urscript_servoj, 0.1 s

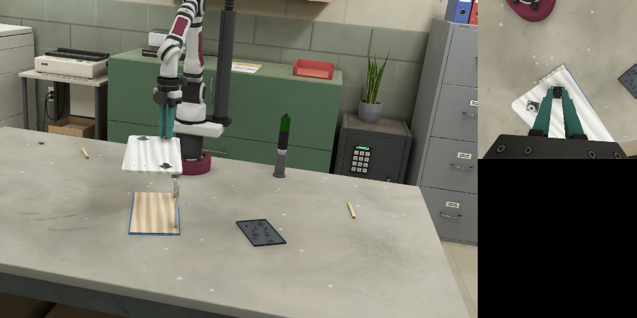R joints -1 4 121 -17 65 4, 297 4 212, 0 0 -100, 37 93 0, 17. Camera 1778 473 669, -94 -15 -32, -19 98 9
servoj([-0.0088, 0.0617, 2.1055, -0.2997, 1.1388, 0.0723])
rq_move(200)

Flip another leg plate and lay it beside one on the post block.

servoj([-0.0092, 0.0626, 2.1102, -0.2973, 1.1300, 0.0749])
rq_move(224)
